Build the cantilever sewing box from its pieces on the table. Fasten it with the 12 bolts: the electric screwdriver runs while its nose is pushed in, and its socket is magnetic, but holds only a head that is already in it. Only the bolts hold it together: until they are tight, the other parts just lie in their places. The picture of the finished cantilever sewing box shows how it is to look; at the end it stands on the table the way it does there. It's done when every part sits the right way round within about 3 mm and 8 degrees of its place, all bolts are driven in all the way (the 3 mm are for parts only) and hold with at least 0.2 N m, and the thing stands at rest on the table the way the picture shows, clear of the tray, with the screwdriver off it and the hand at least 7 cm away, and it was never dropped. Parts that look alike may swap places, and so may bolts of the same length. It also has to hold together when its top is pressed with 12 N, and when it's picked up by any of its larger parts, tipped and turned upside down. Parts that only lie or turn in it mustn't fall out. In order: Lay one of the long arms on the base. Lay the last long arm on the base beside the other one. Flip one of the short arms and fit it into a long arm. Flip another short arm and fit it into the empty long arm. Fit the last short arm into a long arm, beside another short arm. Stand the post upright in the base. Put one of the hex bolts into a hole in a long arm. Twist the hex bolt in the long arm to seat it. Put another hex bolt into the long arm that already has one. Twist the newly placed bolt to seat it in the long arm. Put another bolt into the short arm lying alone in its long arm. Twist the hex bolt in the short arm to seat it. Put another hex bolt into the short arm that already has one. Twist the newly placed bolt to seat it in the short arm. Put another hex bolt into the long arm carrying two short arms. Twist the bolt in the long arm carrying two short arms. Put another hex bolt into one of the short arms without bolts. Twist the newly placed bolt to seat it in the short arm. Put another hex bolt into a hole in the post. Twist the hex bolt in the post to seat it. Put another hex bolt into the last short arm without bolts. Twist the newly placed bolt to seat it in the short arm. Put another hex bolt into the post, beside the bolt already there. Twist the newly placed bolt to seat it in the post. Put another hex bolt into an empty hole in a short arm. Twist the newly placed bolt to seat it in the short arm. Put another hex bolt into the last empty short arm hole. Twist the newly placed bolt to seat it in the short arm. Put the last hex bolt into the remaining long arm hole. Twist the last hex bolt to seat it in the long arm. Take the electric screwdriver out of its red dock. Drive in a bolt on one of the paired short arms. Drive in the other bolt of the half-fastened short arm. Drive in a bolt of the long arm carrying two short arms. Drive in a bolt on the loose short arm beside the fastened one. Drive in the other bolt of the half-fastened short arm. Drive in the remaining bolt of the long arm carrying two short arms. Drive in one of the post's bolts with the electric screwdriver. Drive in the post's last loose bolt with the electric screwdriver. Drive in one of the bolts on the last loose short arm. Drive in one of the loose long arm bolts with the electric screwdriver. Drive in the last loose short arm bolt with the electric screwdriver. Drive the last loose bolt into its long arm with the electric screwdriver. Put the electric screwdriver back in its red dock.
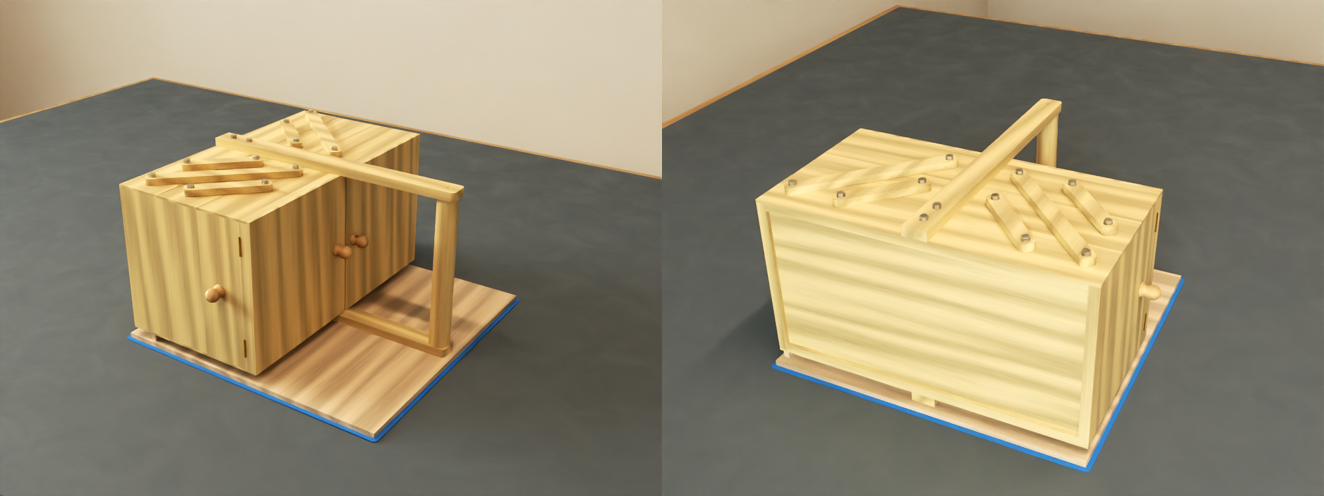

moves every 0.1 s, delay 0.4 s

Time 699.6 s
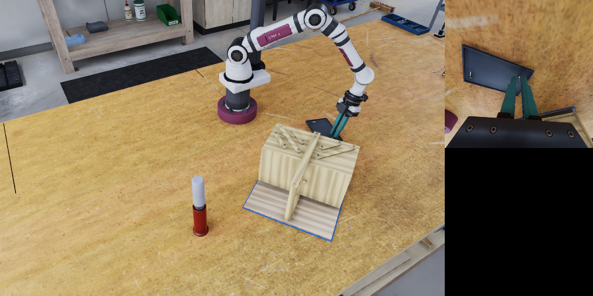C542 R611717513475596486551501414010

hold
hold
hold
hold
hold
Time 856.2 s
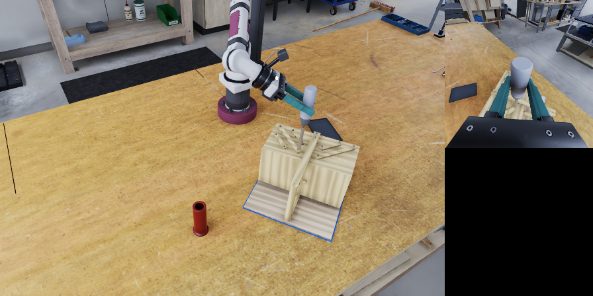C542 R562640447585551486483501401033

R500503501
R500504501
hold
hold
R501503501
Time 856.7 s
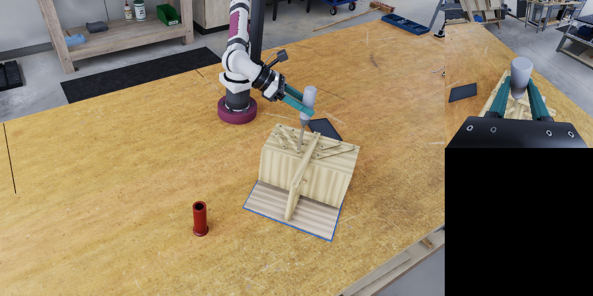C542 R562640447585550486483501401033

hold
R500504500
hold
hold
hold
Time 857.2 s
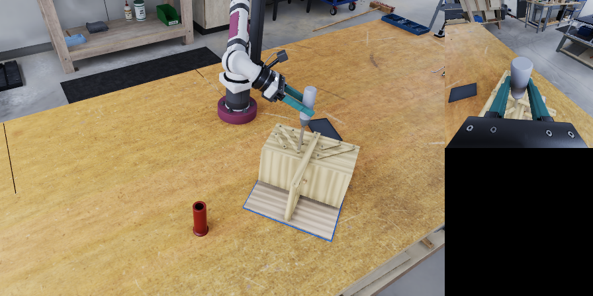C542 R562640447585550486483501401033

hold
R500503500
hold
hold
hold
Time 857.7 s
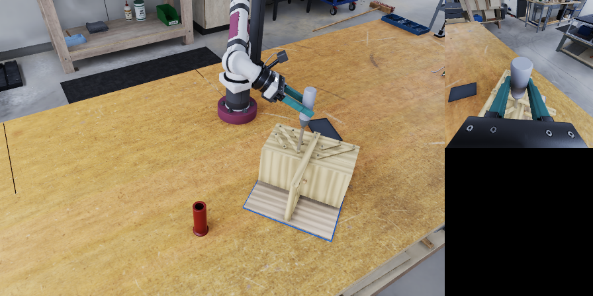C542 R562641447585551486483501401033

hold
hold
hold
R501503500
hold
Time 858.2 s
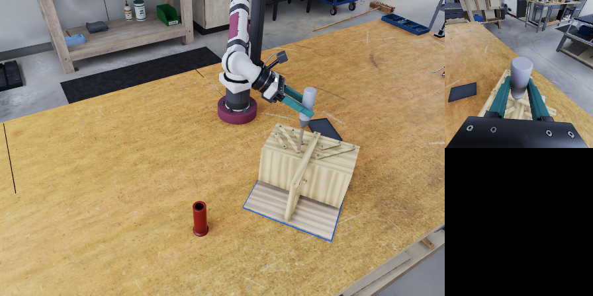C542 R562641447585550486483501401033

R500503500
R500503500
hold
hold
hold
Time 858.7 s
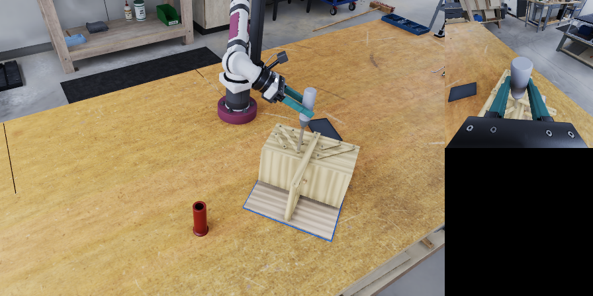C542 R562641447585551486483501401033

hold
R500503500
hold
hold
R501503500
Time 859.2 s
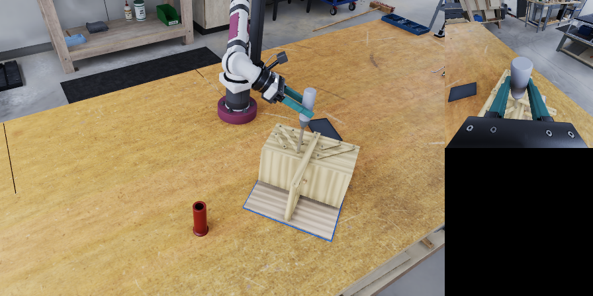C542 R562641447585551486483501401033

hold
R500503500
hold
R500503500
hold
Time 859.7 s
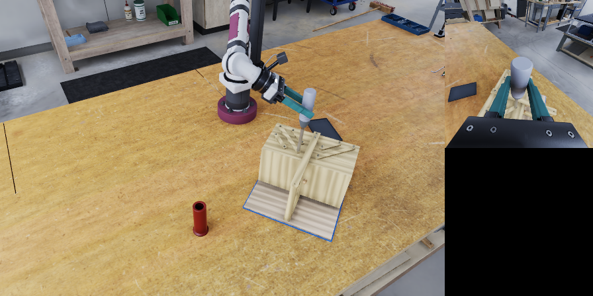C542 R562642447585551486483501401033

hold
R501504501
hold
hold
hold
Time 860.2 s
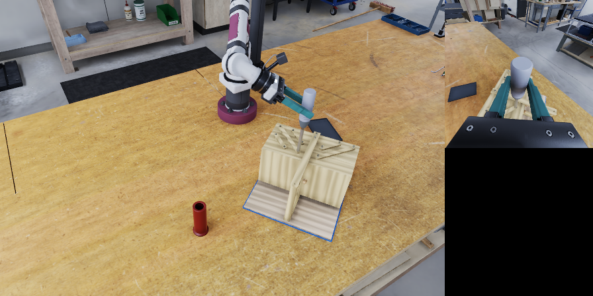C542 R562642447585550486483501401033

R500503500
hold
hold
hold
R501503500
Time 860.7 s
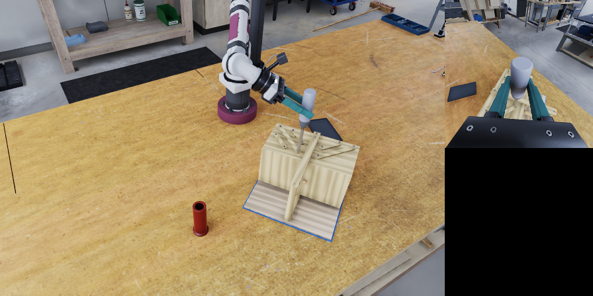C542 R562642447585551486483501401033

hold
R500503500
R500503500
hold
R500504500
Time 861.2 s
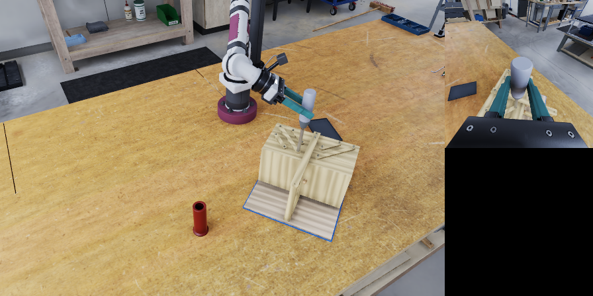C542 R562642447585551487484501401033

hold
hold
hold
hold
hold
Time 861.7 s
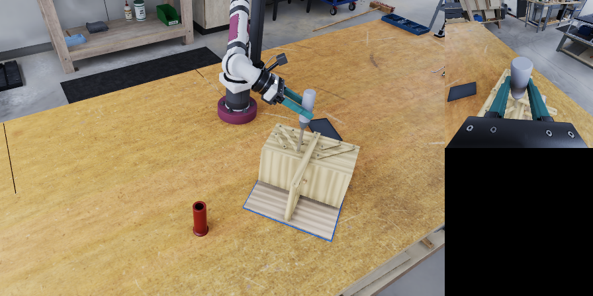C542 R562643447585550486483501401033

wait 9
R501501500
R501495500
R503488503
R508482507
R514483512
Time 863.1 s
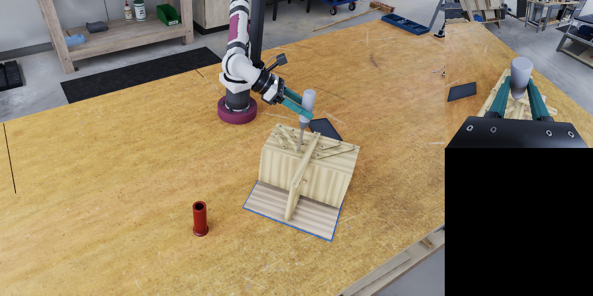C542 R562643447585550486483501401033

R520491517
R524497520
R526499521
R524499519
R518499515
